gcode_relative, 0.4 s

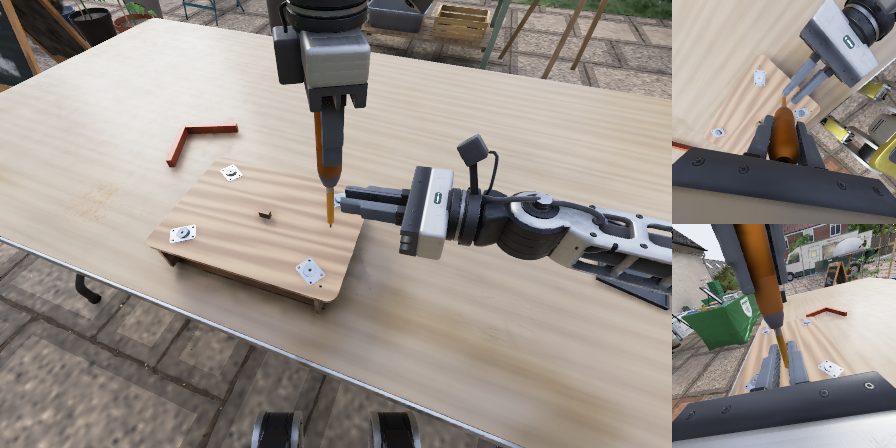R 388 -22 149, 31 94 -13, 95 -31 0, 12. L 394 8 235, 0 0 -100, -99 -17 0, 30. Base. Head 0 52. Camera 116 0 446, 62 0 -79, 0 -100 0

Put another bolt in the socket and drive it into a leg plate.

T1 G91 G1 X1.7 Y-73.3 Z44.9 A-10.2 B3.2 C0.0 S11.2
T2 G91 G1 X-53.1 Y7.5 Z5.0 A0.0 B0.0 C0.0 S0.4
